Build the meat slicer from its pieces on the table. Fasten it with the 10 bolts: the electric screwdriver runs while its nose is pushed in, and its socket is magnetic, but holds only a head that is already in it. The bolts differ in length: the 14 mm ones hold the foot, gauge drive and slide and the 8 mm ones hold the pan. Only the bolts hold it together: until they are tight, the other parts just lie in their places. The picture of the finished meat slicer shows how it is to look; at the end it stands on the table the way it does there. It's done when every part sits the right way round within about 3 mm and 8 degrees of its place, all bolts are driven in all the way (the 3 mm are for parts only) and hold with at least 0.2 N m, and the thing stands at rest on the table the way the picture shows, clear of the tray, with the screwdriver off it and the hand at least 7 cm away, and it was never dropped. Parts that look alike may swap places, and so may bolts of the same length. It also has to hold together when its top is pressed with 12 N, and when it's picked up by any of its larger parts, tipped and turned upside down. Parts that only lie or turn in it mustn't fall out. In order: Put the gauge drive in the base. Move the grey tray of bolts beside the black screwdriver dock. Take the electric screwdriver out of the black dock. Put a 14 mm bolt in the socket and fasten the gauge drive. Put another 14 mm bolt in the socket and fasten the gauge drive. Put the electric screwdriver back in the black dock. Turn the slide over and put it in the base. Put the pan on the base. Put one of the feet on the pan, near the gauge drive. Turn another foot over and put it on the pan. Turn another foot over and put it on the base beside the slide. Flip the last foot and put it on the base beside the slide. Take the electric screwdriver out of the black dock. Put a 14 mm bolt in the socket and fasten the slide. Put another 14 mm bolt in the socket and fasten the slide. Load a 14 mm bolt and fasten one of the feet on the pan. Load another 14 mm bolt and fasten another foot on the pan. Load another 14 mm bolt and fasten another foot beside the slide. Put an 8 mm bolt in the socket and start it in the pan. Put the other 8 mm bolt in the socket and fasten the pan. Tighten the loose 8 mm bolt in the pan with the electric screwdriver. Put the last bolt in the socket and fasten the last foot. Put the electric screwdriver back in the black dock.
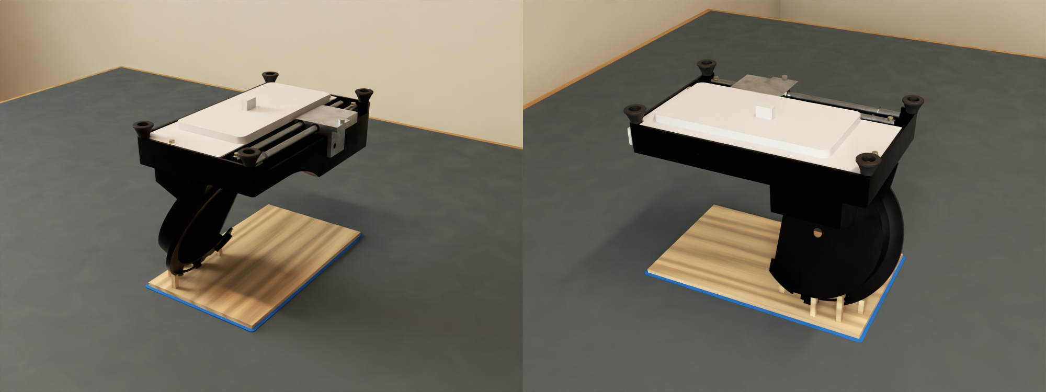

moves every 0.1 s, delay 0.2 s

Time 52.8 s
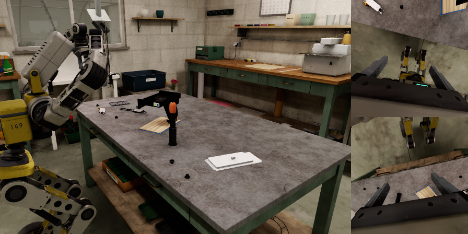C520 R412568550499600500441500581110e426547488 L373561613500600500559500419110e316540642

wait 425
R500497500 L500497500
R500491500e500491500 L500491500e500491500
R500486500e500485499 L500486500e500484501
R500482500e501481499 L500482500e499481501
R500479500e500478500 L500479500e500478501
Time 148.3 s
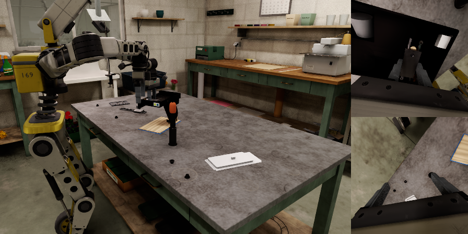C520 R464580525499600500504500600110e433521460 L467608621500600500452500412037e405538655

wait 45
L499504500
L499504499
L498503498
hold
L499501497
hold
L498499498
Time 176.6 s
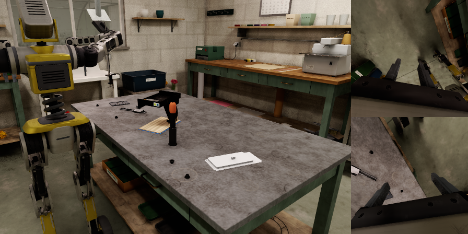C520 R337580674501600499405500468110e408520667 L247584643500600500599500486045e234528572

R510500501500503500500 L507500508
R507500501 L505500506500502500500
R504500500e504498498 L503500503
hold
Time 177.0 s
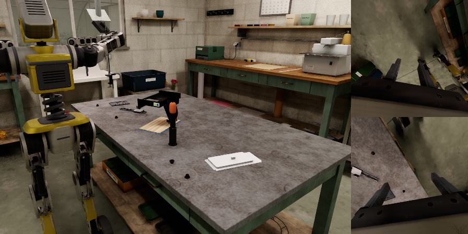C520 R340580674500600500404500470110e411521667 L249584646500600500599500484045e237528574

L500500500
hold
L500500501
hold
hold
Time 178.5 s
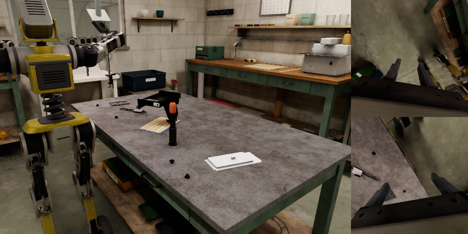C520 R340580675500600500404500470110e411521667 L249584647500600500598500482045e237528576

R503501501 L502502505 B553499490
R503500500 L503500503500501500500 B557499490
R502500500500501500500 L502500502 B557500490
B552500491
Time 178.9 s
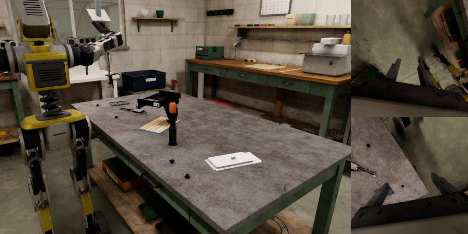C520 R334580690500600500404500474110e405521680 L241584665500600500598500479045e228528594

R499500500 L499500499 B542500492
L500499497 B530499494
R499499499500499500500 L499498496500499500500 B516500497
R496499498500498500500 L497498495 B504500503
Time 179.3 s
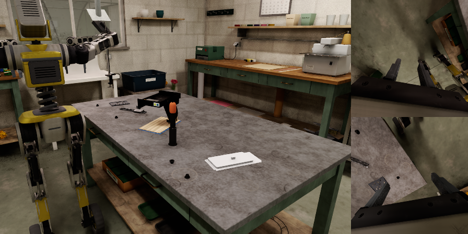C520 R324580709501600500403500477110e395521696 L231584687500600500597500476045e215528617

R491499498500498500500 L493499492500498500500 B499500513
R487499498500497500500 L490499489500497500500 B499500520
R488500500 L491501491500497500500 B500500516
R497500500 L498501499500499500500
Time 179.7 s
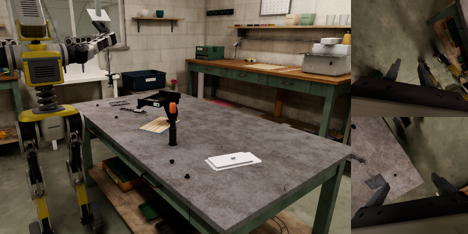C520 R319580712501600499403500474110e389521702 L227584687500600500598500479045e211528617

R509500501500502501500 L507499506500502500500
R512500502 L509499509
R507500501500501500500 L505501506500501500500
L501501501500501500500
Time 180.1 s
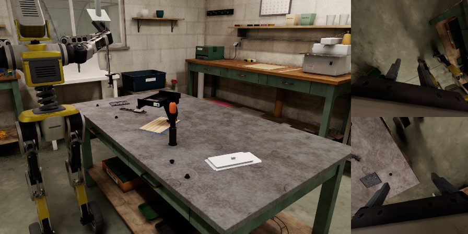C520 R314580712500600499404500470110e385521704 L223584684500600500598500483045e210529613

hold
hold
hold
hold
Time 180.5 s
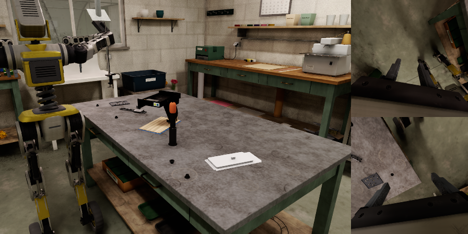C520 R316580712500600499404500471110e387521703 L224584685500600500598500481045e211529614

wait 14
R501501502500499500500
R503503506500496500500
R507507513500492500500
R511512521500487500500
R514515528500483500500
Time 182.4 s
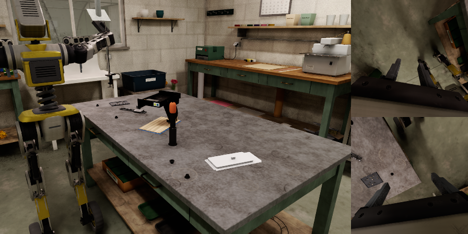C520 R316581713500600499405500469110e387522703 L224584685500600500598500481045e211529614

R517516533500480500500
R521517535500478500500
R524519535500477500500
R526520533501477500500e508508497
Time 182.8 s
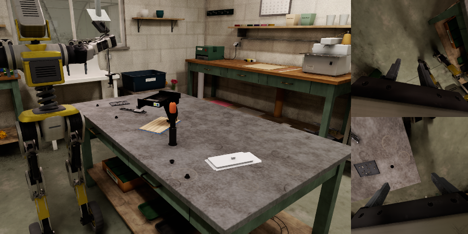C520 R322587725500600499416500446110e390526703 L224584685500600500598500481045e211529614

R528520531501477500500
R530519527501477500500
R532520523500477500500
R533520520500477500500
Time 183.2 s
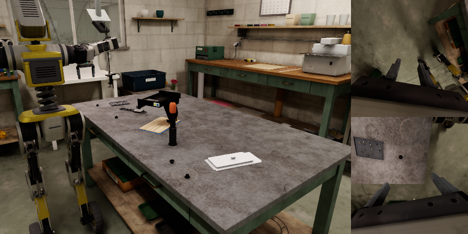C520 R333595740500600499439499421110e394531702 L224584685500600500598500481045e211529614

R535520518500477500500
R536520515501477500500e511505494
R538521512501477500500
R539520509500477500500
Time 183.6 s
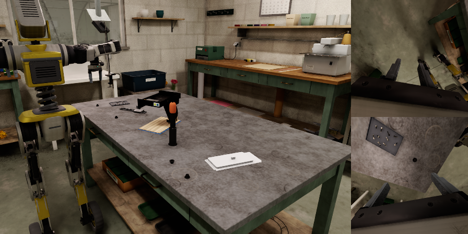C520 R348604749499600499470499405110e399535700 L224584685500600500598500481045e211529614

R540519506500477500500
R539517504501477500500
R540517501501477500500
R539516499500478500500
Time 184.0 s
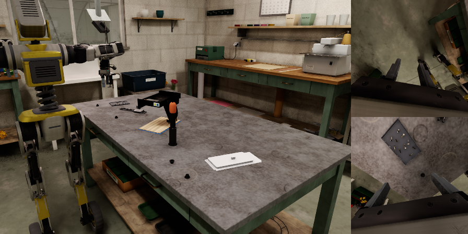C520 R365613754499600499505499400110e404538696 L224584685500600500598500481045e211529614

R535515497500481499500
R526511497500485499500
R517507498500490500500
R509504499500495500500
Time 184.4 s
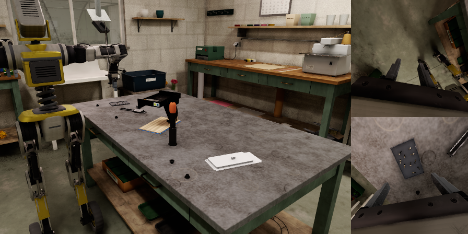C520 R382621753499600500536500407110e410541692 L224584685500600500598500481045e211529614

hold
hold
hold
hold
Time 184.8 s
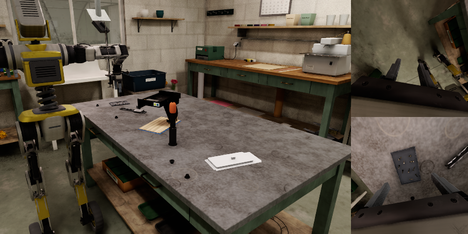C520 R387623753500600499545500411110e411541690 L224584685500600500598500481045e211529614

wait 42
R500502500
R500508501
R500516502
R501526503
R501533503500499500500
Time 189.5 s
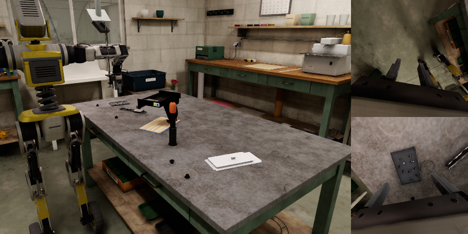C520 R387624753500600499545500411110e411542691 L224584685500600500598500481045e211529614

R501535504
R501532504
R501527503
R500522502
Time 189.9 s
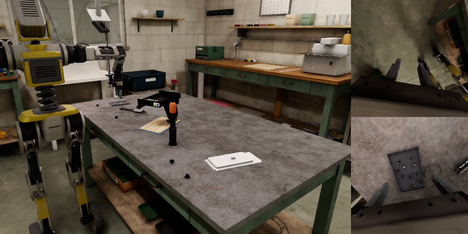C520 R387637754500600499546499411110e405545696 L224584685500600500598500481045e211529614

R500516501
R500510500
R500507500
R500505500
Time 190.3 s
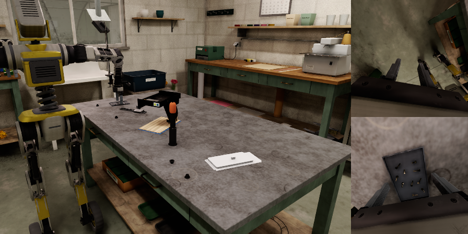C520 R388648755500600499546500411110e399549699 L224584685500600500598500481045e211529614

hold
hold
R500500500501500500494
R500500500
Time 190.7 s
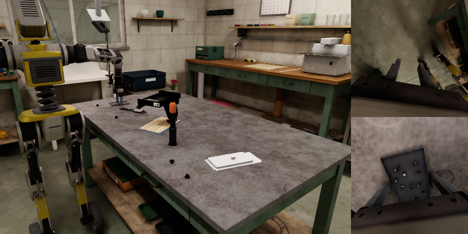C520 R388650755500600500546500411110e398551699 L224584685500600500598500481045e211529614

hold
hold
R500500500500500500490
hold
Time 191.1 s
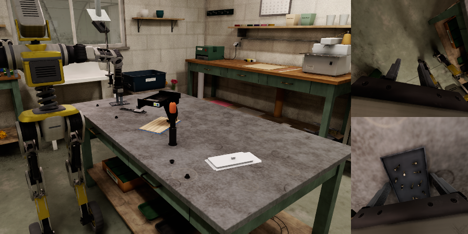C520 R388650755500600500546501411104e399551699 L224584685500600500598500481045e211529614

R499500500500500500490
R499500500500500500490
R500500500500500500490
hold
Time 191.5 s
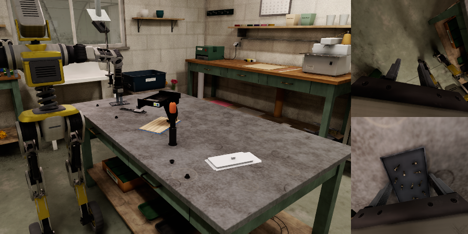C520 R388650755500600500546501411096e399551699 L224584685500600500598500481045e211529614

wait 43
R500499500
R500497500
R499495500
R499492500
R497488500
R496483498500499501500
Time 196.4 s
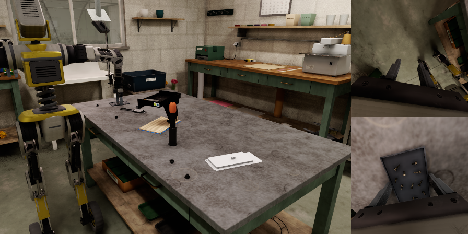C520 R388650755500600500546500411096e399550699 L224584685500600500598500481045e211529614

R494481496
R492482493
R488482492500499500500
R486480491500498500500
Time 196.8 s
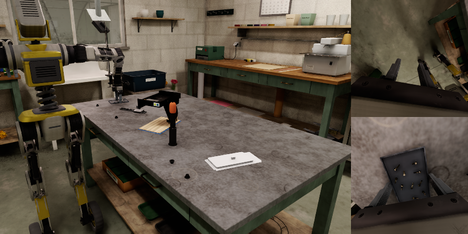C520 R386644754499600500547500412096e402547697 L224584685500600500598500481045e211529614

R483479489
R482479488500499500500
R480479487500498500500
R479478486500498500500
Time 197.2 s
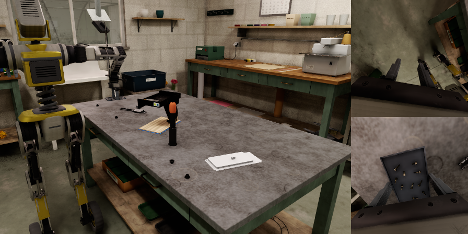C520 R380637750499600500548500412096e407544694 L224584685500600500598500481045e211529614

R479478486500498500500
R479478486500498501500
R479479485500498501500
R479479485500498500500
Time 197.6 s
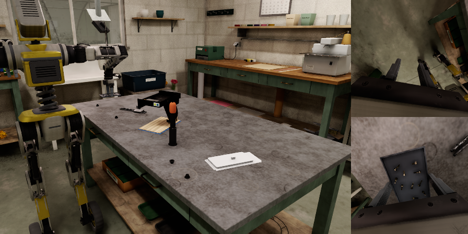C520 R371629744500600500551500414096e410542691 L224584685500600500598500481045e211529614

R480479485499498500500
R480478485499498500500
R480479485500498500500
R479479485501497500500e498494502
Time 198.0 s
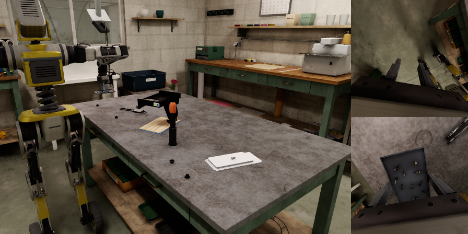C520 R362620738500600500554500416096e412542690 L224584685500600500598500481045e211529614

R478479486
R479479486500498501500
R480479486499498501500
R480478486499498500500
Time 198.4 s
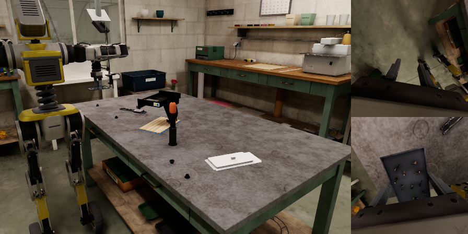C520 R353612731500600500556500417096e411540691 L224584685500600500598500481045e211528614

R479478486500498500500
R480479486500498500500
R482480487500498500500e492492506
R484482489500498500500
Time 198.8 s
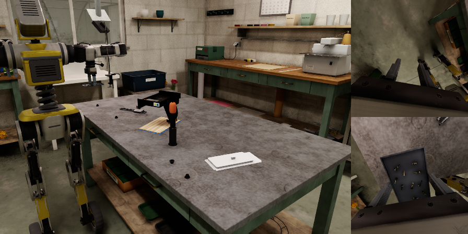C520 R345604725500600500559500419096e408538693 L224584685500600500598500481045e211528614

R485484490500498500500
R488487491
R490489493500499500500
R493491495
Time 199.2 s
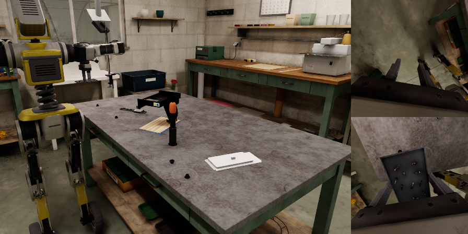C520 R337597720500600500561499421096e405536696 L224584685500600500598500481045e211528614

R495493497
R497495498
hold
hold
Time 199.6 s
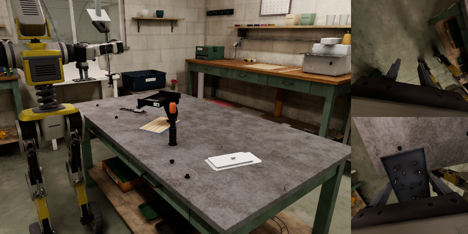C520 R334594718500600500562499421096e403535697 L224584685500600500598500481045e211528614

hold
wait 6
R501497500 L501500500 B500500496
R504497499 L503500503500501500500 B500500490
R509497499500502501500 L507500507500502500500 B500500482
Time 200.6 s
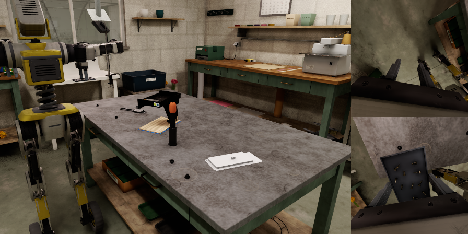C520 R334594717500600499562499421096e403535697 L224584685500600500598500481045e211528614

R512497498500503501500 L510499509500503500500 B500500475
R513497498500503500500 L511499509500503500500 B500500468
R513497497500503499500 L510500508500503500500 B500500462
R513497497500503500500 L510500508500503500500 B500500456
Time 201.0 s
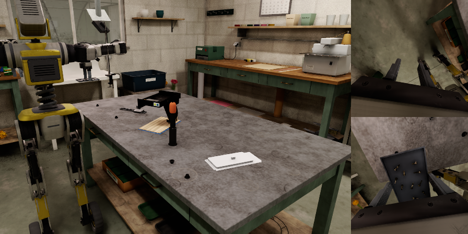C520 R343594716500600499556500417096e411536691 L232584693500600500596499474045e214528623

R512497496500503500500 L511499508500503500500 B500500450
R511497496500503500500 L512499507501503500500 B500500444
R511497495 L511500506501503500500 B500500438
R510497495500502500500 L510500505 B500500434
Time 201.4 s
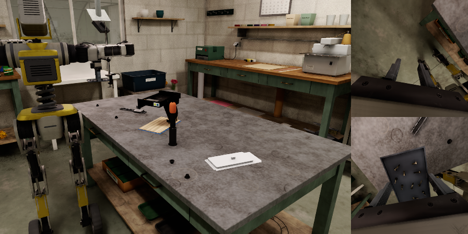C520 R365594711500600499540499408096e427537674 L251584707500600499590499457045e224529641

R508497495500503500500 L510499504500502500500 B500500430
R507497495 L508500503500502500500 B500500427
R506497495500501500500 L507500502500502500500 B500500423
R505497495500502500500 L507500501 B500500421
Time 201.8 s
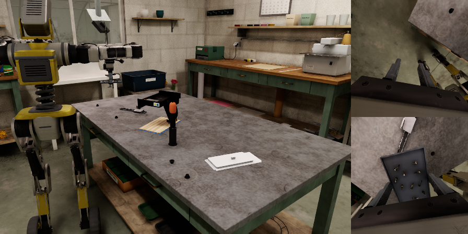C520 R392594697500600500517500401096e443538646 L280584721500600499577499437045e240529661

R504497496 L506500500501501500500 B500500419
R502497497 L504500500501501500500 B500500419
R501497497500501500500 B500500418
L501499499500501500500 B500500418
